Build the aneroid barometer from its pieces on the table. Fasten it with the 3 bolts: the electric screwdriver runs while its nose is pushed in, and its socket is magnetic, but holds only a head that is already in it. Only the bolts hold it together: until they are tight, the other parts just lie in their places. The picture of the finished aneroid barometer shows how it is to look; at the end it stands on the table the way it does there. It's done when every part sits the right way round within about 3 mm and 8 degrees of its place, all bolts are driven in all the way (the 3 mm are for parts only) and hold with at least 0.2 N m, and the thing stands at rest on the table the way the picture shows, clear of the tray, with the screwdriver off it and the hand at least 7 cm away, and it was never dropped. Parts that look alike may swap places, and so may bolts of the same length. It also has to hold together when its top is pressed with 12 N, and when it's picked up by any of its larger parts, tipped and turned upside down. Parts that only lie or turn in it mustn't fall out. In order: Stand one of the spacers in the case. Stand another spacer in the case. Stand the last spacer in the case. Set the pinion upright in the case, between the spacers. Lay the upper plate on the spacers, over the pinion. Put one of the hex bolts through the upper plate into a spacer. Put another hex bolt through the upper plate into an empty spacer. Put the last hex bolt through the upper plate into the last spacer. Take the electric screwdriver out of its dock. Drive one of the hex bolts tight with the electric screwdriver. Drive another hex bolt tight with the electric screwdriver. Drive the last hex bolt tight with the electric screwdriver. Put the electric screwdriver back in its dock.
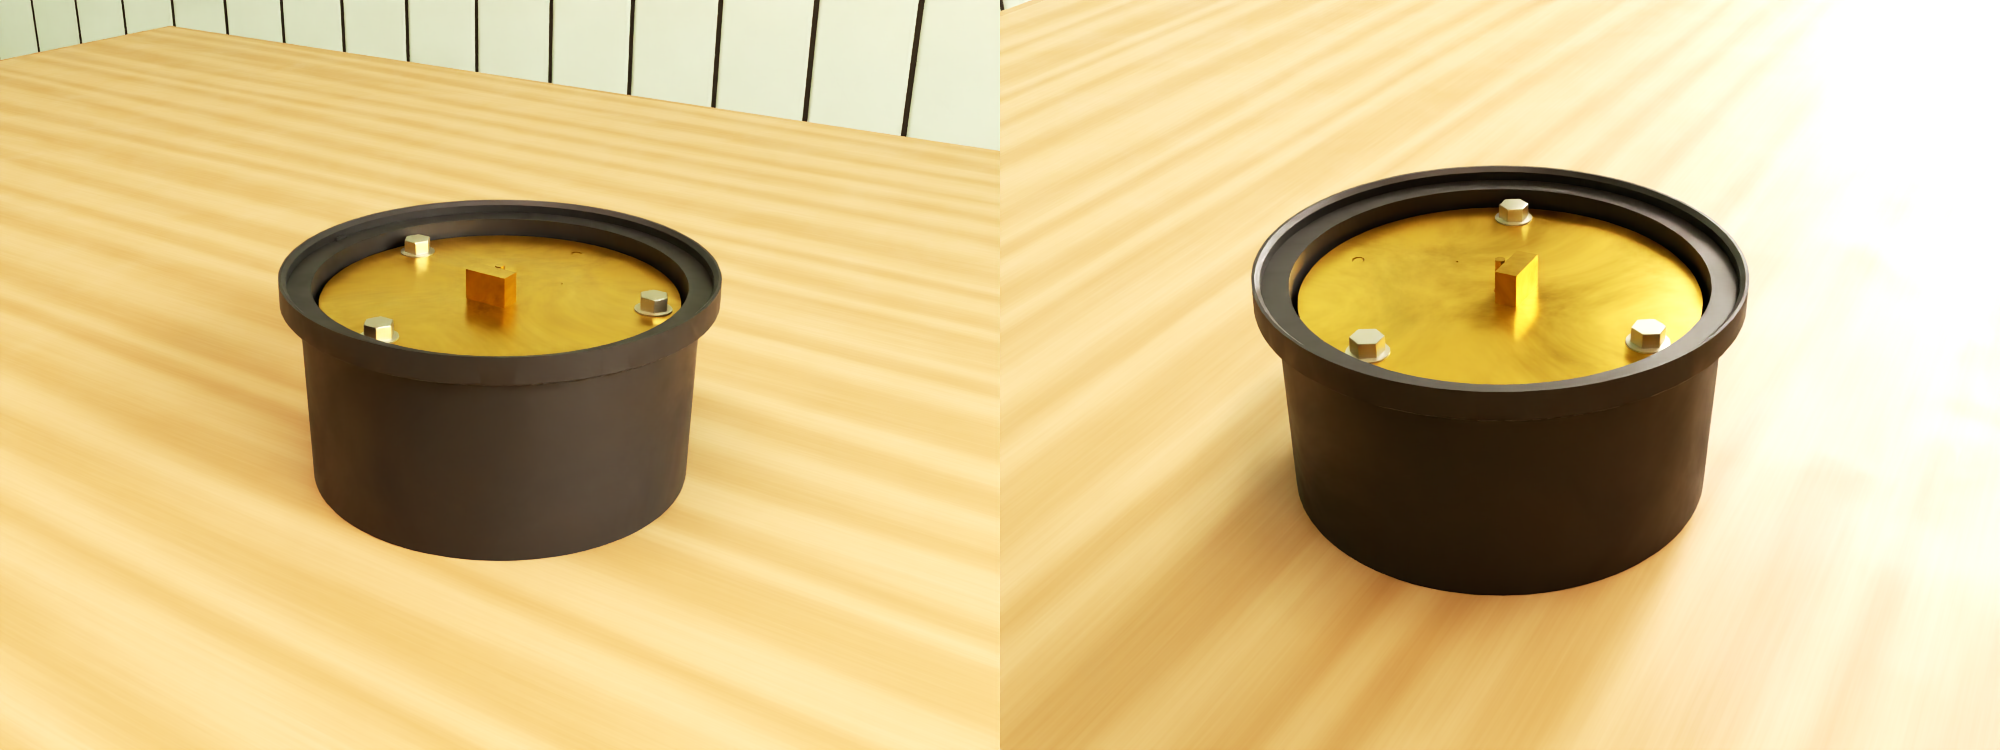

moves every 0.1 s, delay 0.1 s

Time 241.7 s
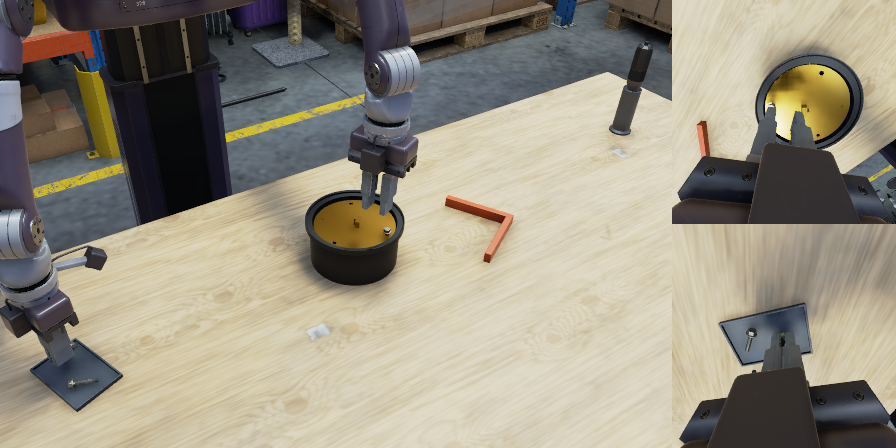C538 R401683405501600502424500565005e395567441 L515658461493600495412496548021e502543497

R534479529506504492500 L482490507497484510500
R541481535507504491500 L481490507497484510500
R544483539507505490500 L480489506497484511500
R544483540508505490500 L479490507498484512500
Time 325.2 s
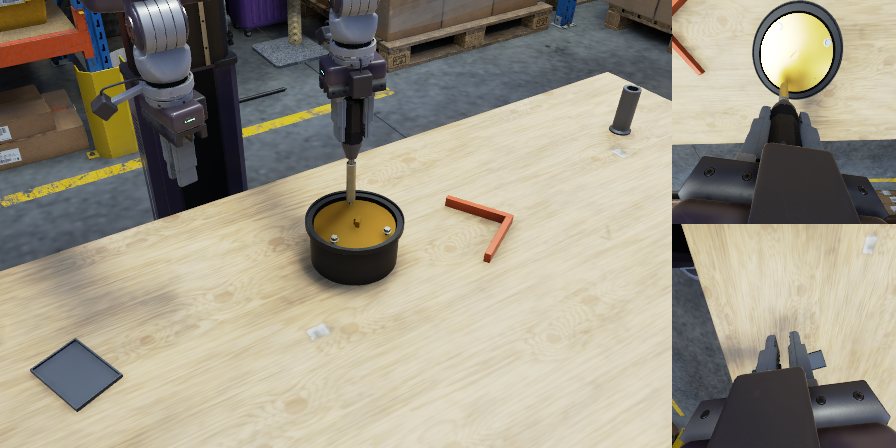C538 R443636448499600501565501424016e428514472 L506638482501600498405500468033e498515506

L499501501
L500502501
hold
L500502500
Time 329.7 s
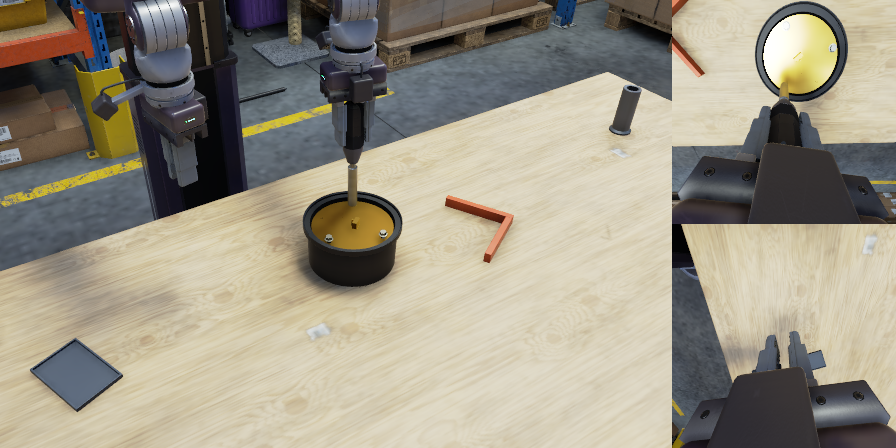C538 R443636448499600501565501424016e428514472 L506639482501600498405501468034e498516506

L497503503501502501500
hold
hold
L498503503501500502500
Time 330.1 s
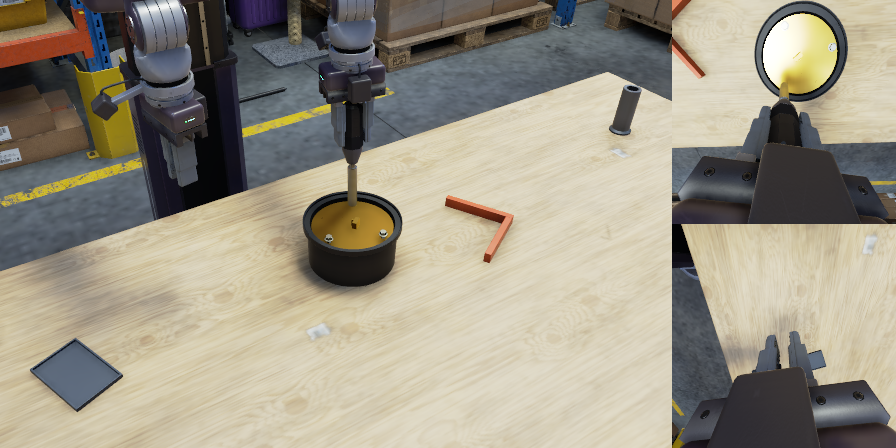C538 R443636448499600501565501424016e428514472 L506639482502600498405501470034e498516506

hold
hold
L497503502
hold
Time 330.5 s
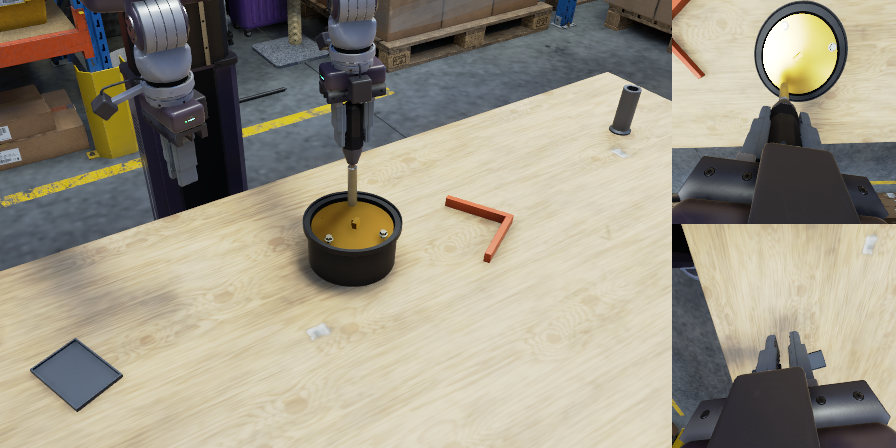C538 R443636448499600501565501424016e428514472 L506640482502600498405501470034e498516506

hold
hold
hold
Le501506503
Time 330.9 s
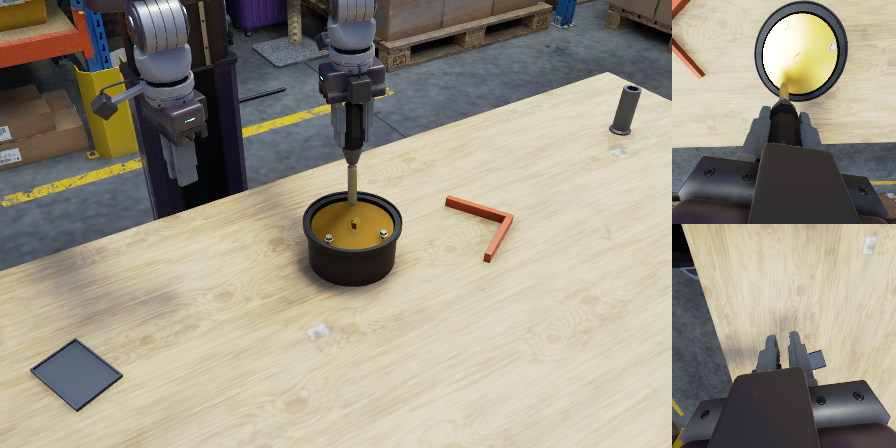C538 R443636448499600501565501424016e428514472 L506640482502600498405501469034e498517505

Re500500500
hold
hold
R497501499500501500500 L498503503
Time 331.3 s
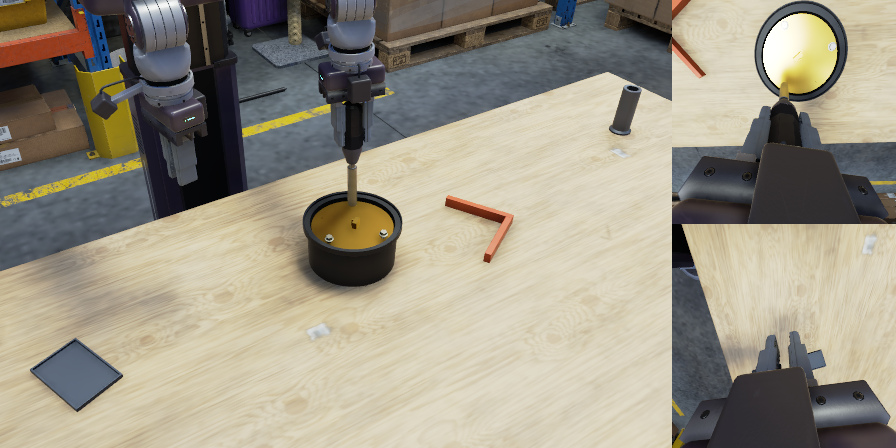C538 R443635448499600501565501424016e428514472 L506639482502600498405502469034e498517506

R493500496500503500500 L498501503
R485499492500506500500 L498499503
R475498487500509500500 L497497503
R470498483499510500500 L497493502
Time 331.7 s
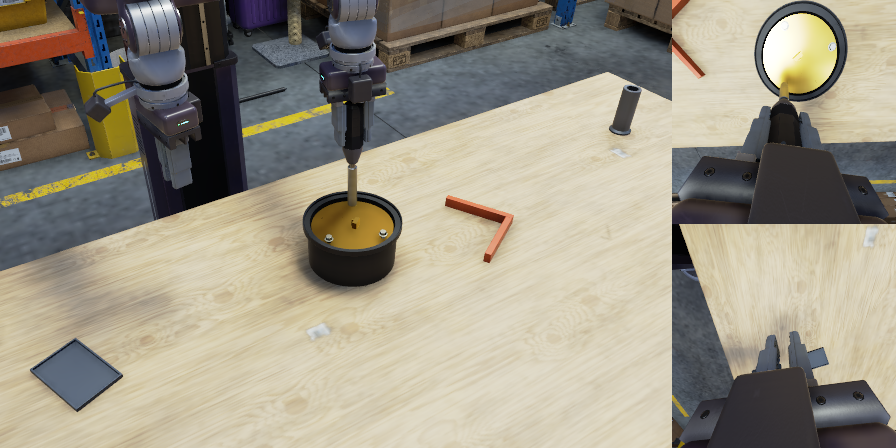C538 R440636446499600501562502422016e426515470 L506639482502600498405501470034e498516506

R469499481499511500500 L498488502
R475499485500510500500 L498481498
R482498491500507501500 L497478493
R490499496 L494480484
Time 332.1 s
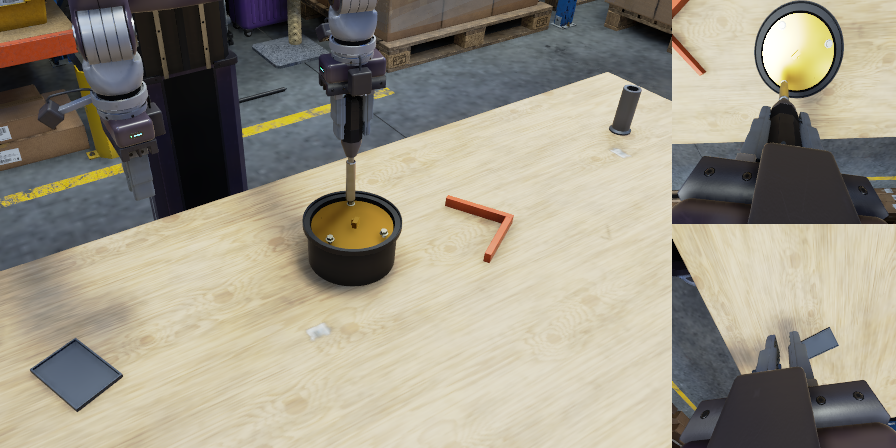C538 R428636439500600501550501413016e418515466 L505635481500600499405500470034e497513508

R496499499 L493483475
R500499500500501500500 L492487467500500501500
R500499501 L490490461
R500500501 L489493462
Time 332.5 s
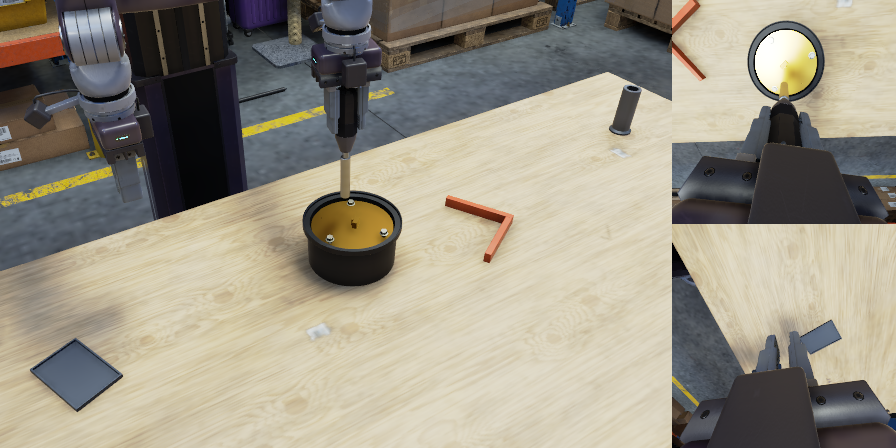C538 R426635437500600501547502412016e416515466 L502628472500600499405500469034e494511507

L489494466
R500499502 L492495474499500501500
L495496484
L498497492
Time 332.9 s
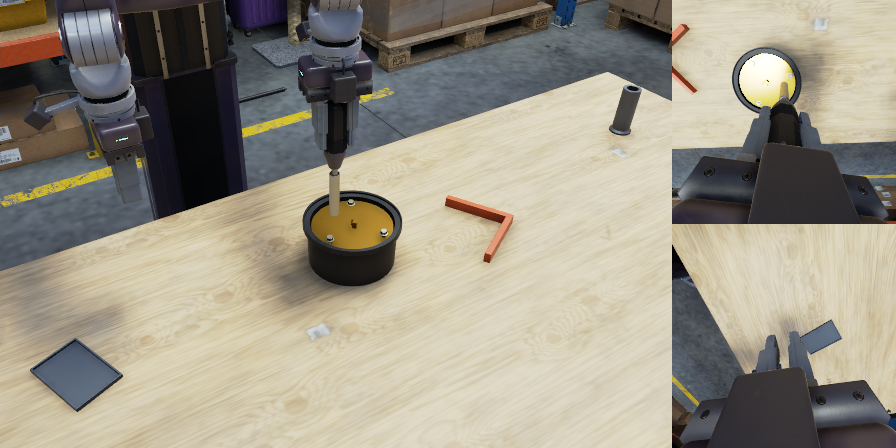C538 R426636437500600502547502412016e416515466 L498626457499600500405499469034e491517503

hold
hold
hold
hold
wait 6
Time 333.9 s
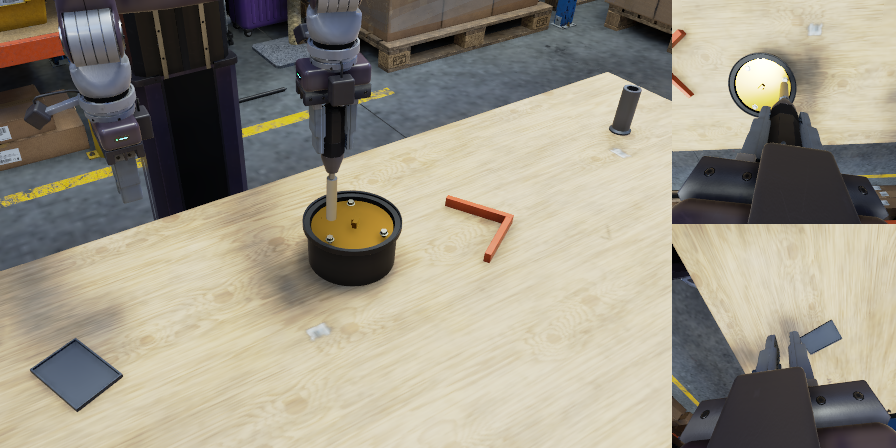C538 R426635437500600502547502412016e416515466 L498626455499600499405499469034e490518502

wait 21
L500501502
L498505502500500499500
L497511502
L498516502500500498500
L499515502
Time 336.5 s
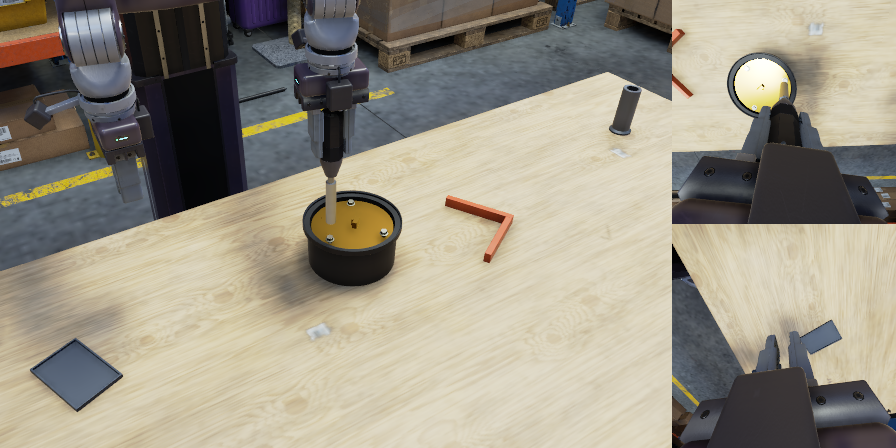C538 R426635437500600502547502412016e416515466 L497629455500600499405500469034e490520502

L500510502
L500504502
hold
hold
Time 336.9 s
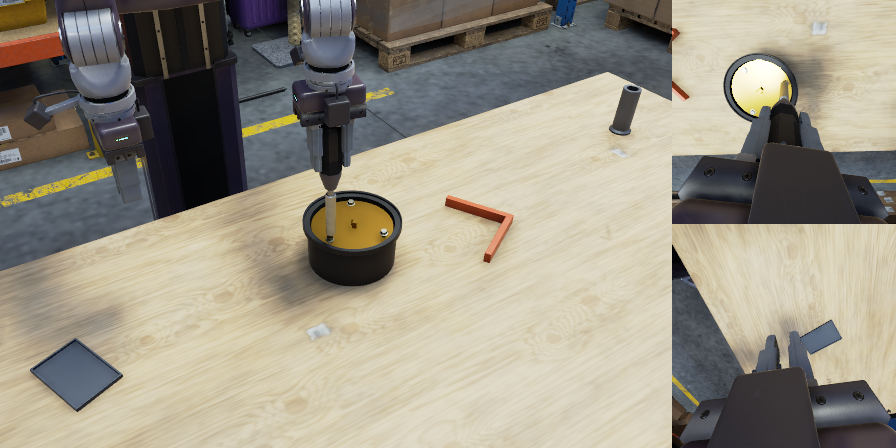C538 R426635437500600502547502412016e416515466 L497634455501600499405501469034e490523500

L500498501
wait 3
L500499501
L500500501
L500501501
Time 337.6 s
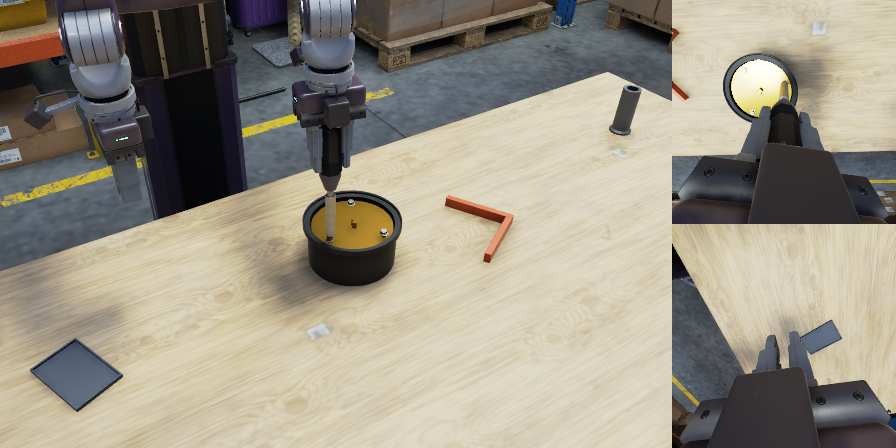C538 R426635437500600502547502412016e416515466 L497635455501600499405501469034e489524500

hold
L500500501
L499500501
hold
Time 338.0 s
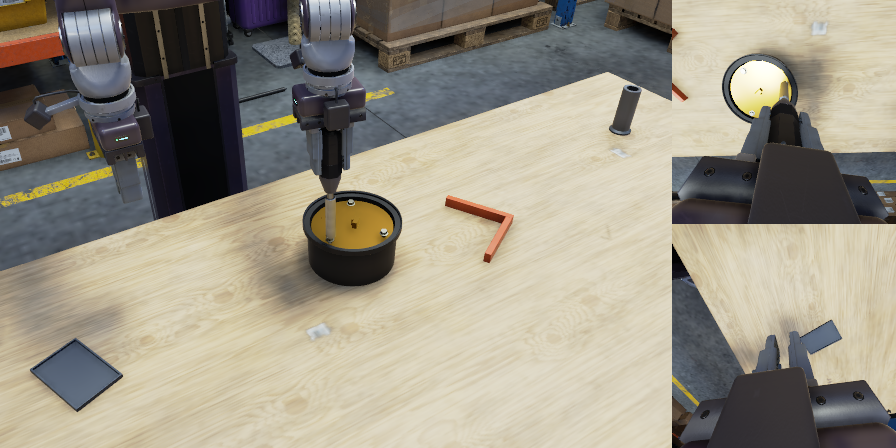C538 R426635437500600502547502412016e416515466 L497636455501600499405501469034e489525500

L500501502
hold
L500502502
L500503502
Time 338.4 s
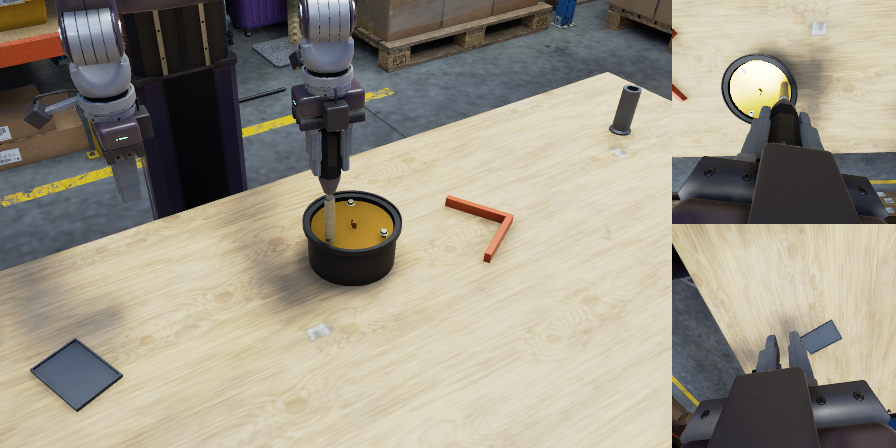C538 R426635438500600502547502412016e416515465 L496636455501600499405501469034e489525499

L500503502
L500503502
hold
L501504502500500500500
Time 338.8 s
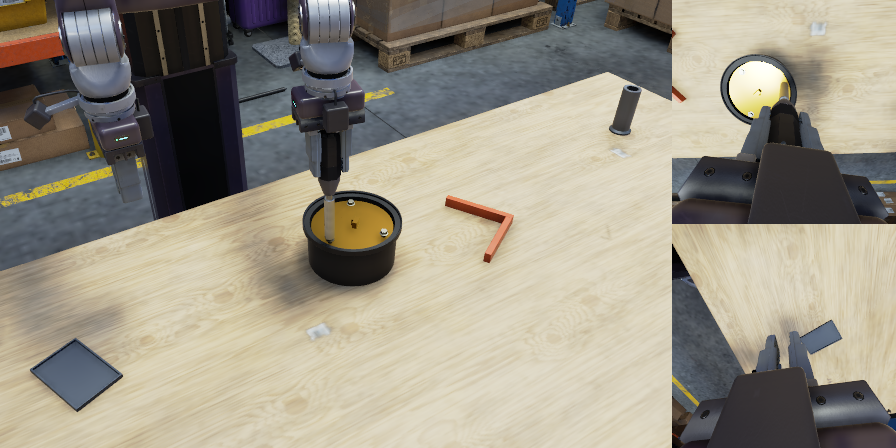C538 R426635437500600502547502412016e416515465 L496636455501600499405500469034e489525499

hold
L501504502
L500501502
L500502502
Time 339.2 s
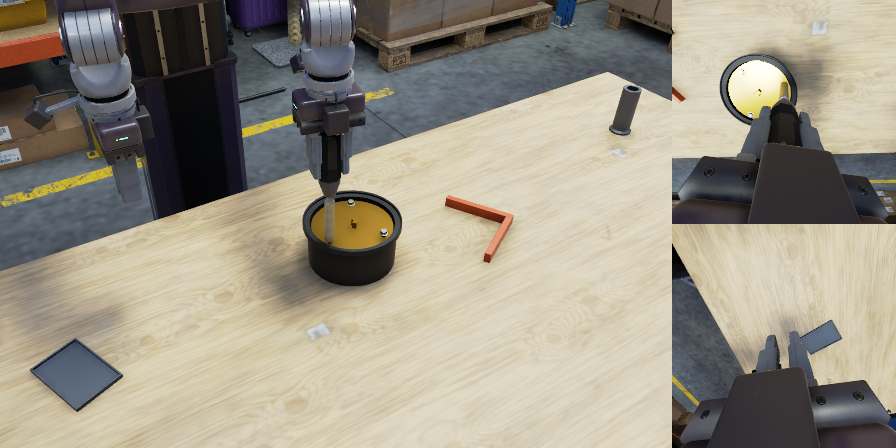C538 R426635437500600502547502412016e416515465 L496637455500600499405500469034e490526499

L500502502
hold
hold
L500503501
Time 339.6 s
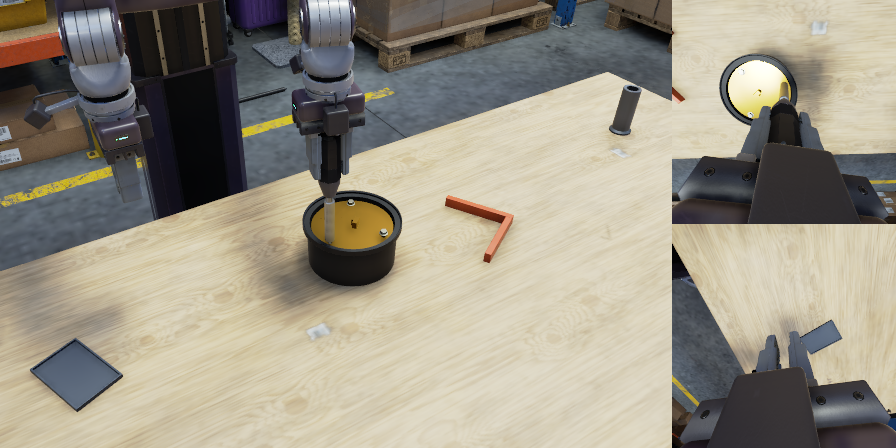C538 R426635438500600501547501412016e416515465 L496638455501600499405500469034e490526499

hold
L500503502
hold
hold
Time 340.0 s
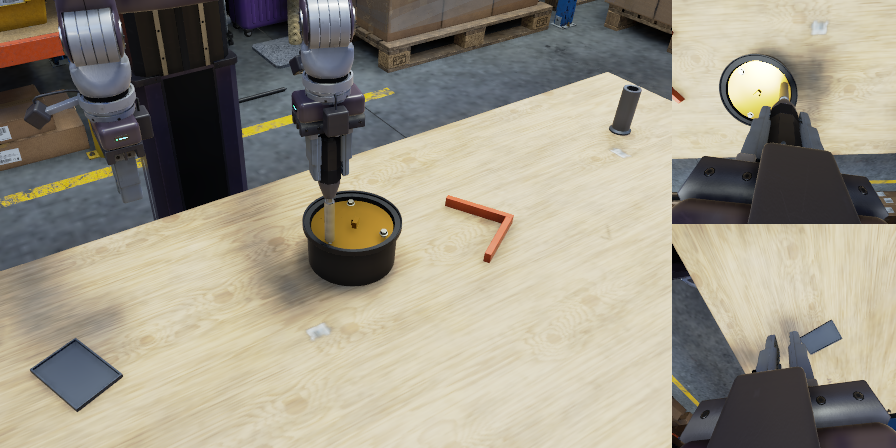C538 R426635437500600502547502412016e416515465 L496638455501600499405500469034e490527499

hold
L500503502
L500504502
hold
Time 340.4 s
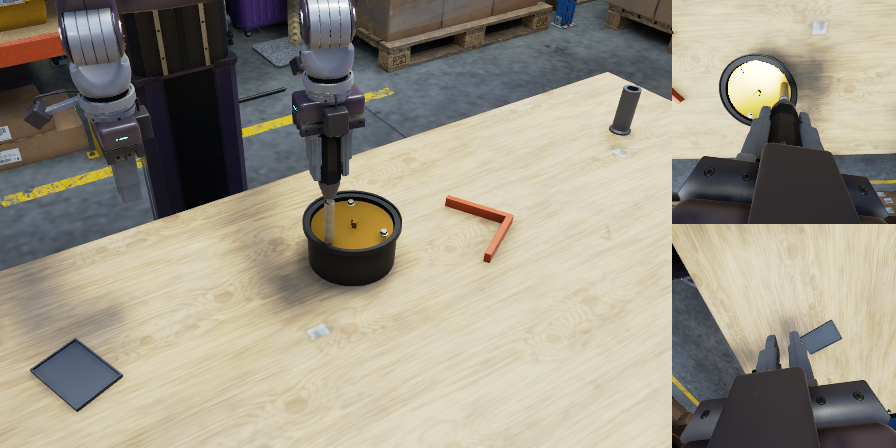C538 R426635437500600502547502412016e416515465 L496638455501600499405500469034e490527499

L500503502
L500504502
hold
hold
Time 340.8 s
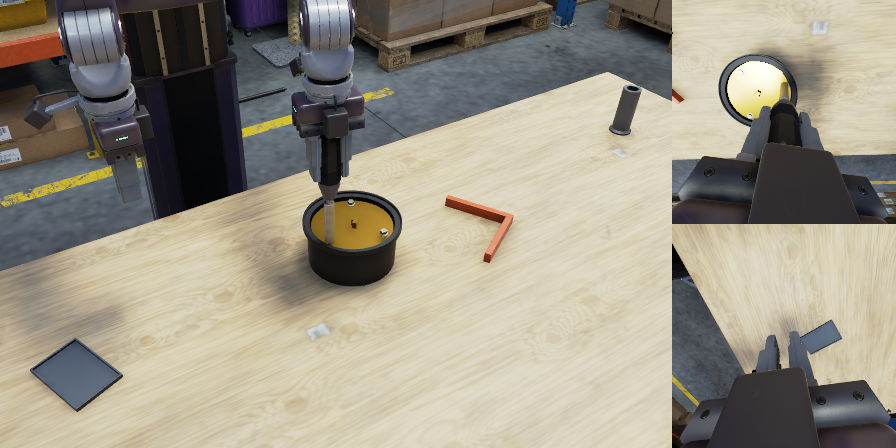C538 R426635438500600501547501412016e416515465 L496639455501600499405500469034e490527499

hold
L501503502
hold
L500504502
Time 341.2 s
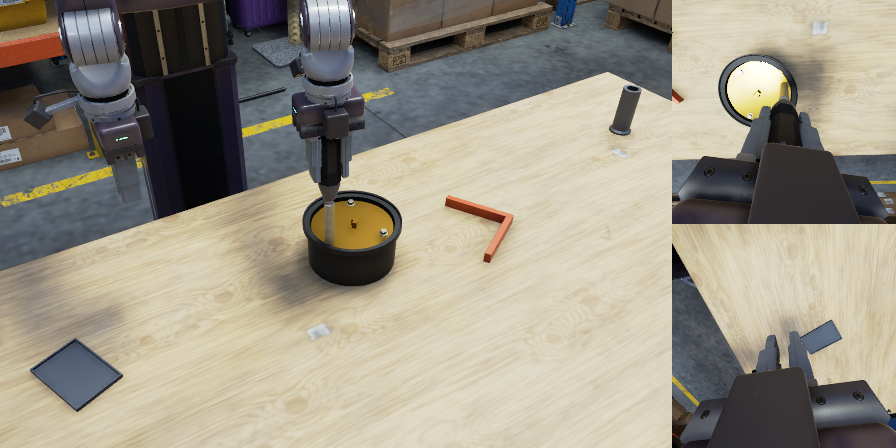C538 R426635437500600502547502412016e416515465 L496639455501600499405500469034e490527499

hold
L501504502
hold
L501504502
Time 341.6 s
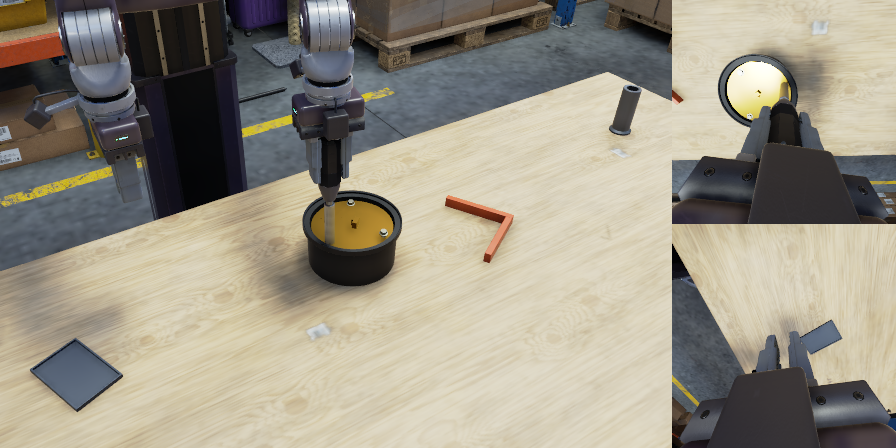C538 R426635438500600501547501412016e416515465 L496639455501600499405500469034e490528499

L501498501500500500500
L501498502500501500500
hold
hold
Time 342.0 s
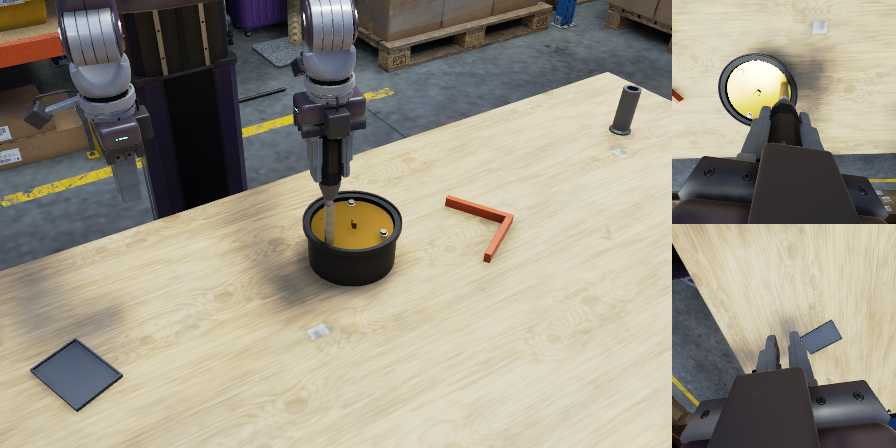C538 R426635437500600502547502412016e416515465 L497639455500600500405500469034e490527499

L500501502
hold
hold
hold
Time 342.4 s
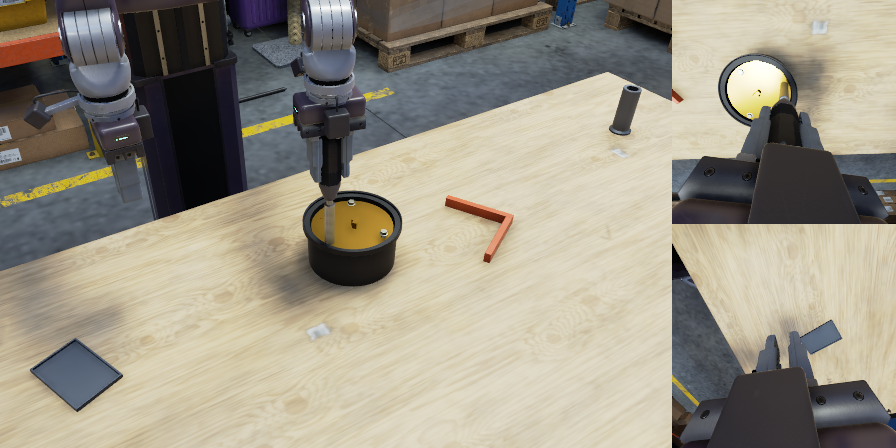C538 R426635437500600502547502412016e416515465 L496639455500600499405500469034e490527499

hold
L500501502499500499500
L501500503
L501499502
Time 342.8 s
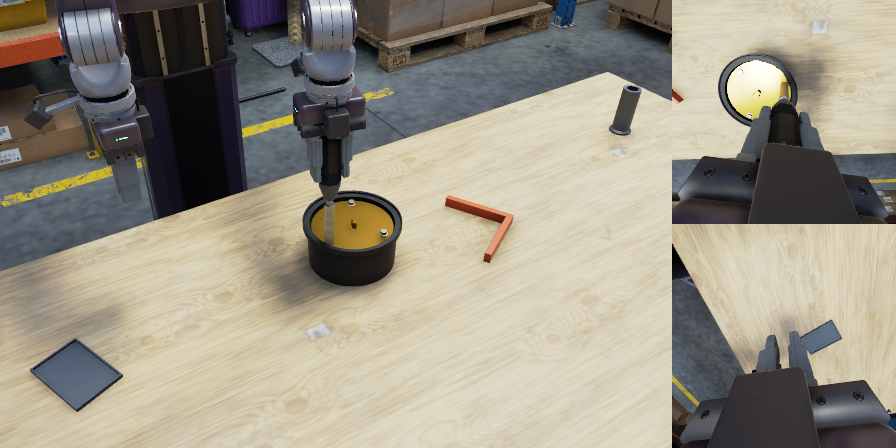C538 R426635437500600502547502412016e416515465 L496639455500600499405500469034e490527499

L501497502
L501494501
L501488500
L502481501
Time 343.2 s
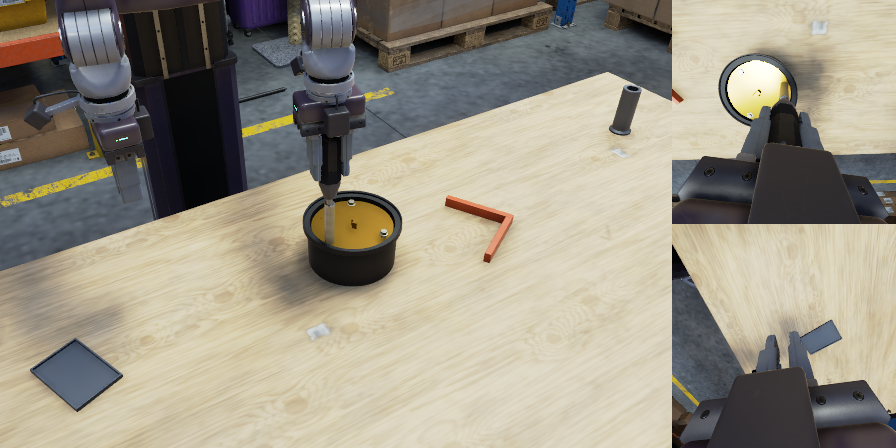C538 R426636437500600502547502412016e416515465 L497638455500600499405500469034e490526499

L507478503
L514479505
L525481506
L535484507
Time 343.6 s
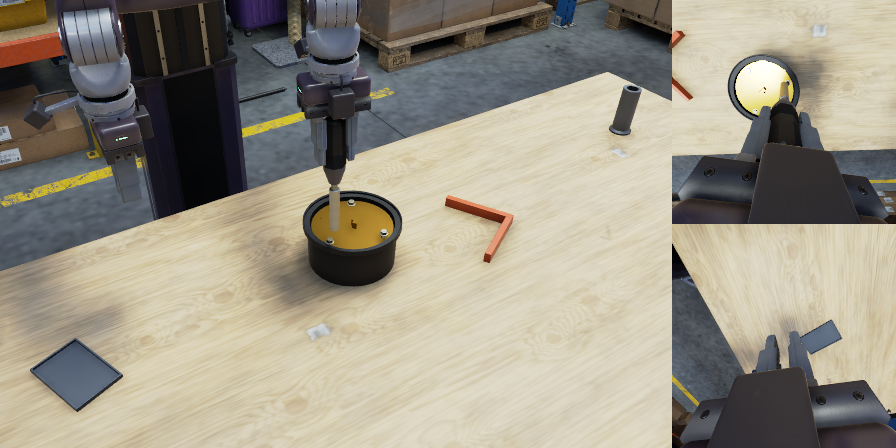C538 R426635437500600502547502412016e416515466 L499631456501600499405500469034e491521502

L538488509
L535491509
L527494507
L518496505
